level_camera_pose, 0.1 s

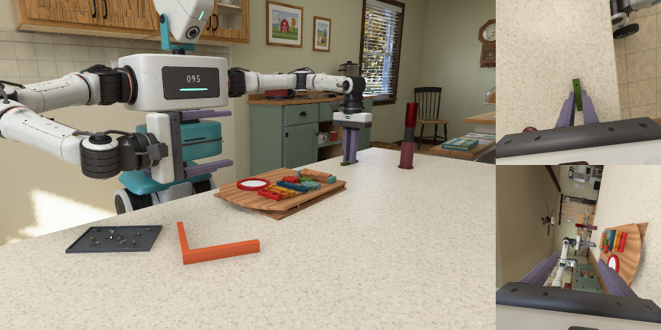R -52 113 686, 76 0 65, 0 100 0, 98. L 361 265 1105, 0 100 0, -60 1 80, 16. Base. Camera 283, 0 25 97, 100 2 0
R487528421576500565500600500098 L590566526500600500440501580016 B500500500

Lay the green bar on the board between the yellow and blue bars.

R487528422576500565500600500098 L590567526500600500440500580000
